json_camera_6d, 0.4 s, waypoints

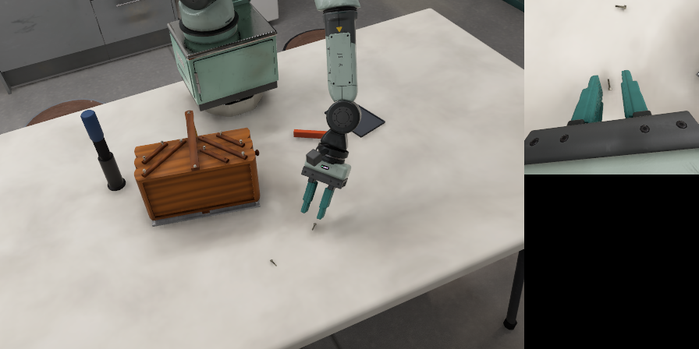R 117 81 1139, -27 93 25, -89 -34 31, 28. Camera 920, -8 -71 -70
{"arm": {"position": [0.117, 0.081, 1.139], "rotation": [-0.376, 0.132, -0.917, -0.886, -0.342, 0.314], "gripper": 0.028}}

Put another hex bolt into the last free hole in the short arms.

{"arm": {"position": [0.121, 0.085, 1.142], "rotation": [-0.341, -0.201, -0.918, -0.873, -0.295, 0.389], "gripper": 0.028}}
